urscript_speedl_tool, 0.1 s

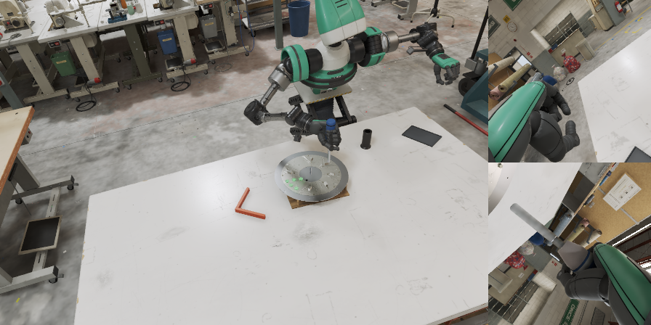R 239 819 972, 17 8 -98, 97 13 18, 0, tips 35 64 102, 20 38 69, 5 36 68, -9 32 64, -22 30 62. L 755 794 1278, 11 91 -41, -23 42 88, 2, tips 17 -34 106, 18 -60 108, 7 -43 74, -10 -40 66, -21 -39 59. Base. Camera 1064, -8 66 75, 99 13 0

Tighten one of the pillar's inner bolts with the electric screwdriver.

speedl(in_tool([0.109, 0.010, 0.010, 0.00, 0.00, 0.00]), a=5) # right
rq_move(255) # right
set_thumb([0.000, 0.000, 0.000]) # right
set_index([0.000, 0.000, 0.000]) # right
set_middle([0.000, 0.000, 0.000]) # right
set_ring([0.000, 0.000, 0.000]) # right
set_little([0.000, 0.000, 0.000]) # right
speedl(in_tool([0.000, 0.000, 0.000, 0.00, 0.00, 0.00]), a=5) # left
rq_move(248) # left
set_thumb([0.000, 0.000, 0.000]) # left
set_index([0.000, 0.000, 0.000]) # left
set_middle([0.000, 0.000, 0.000]) # left
set_ring([0.000, 0.000, 0.000]) # left
set_little([0.000, 0.000, 0.000]) # left
set_base([0.000, 0.000, 0.00])
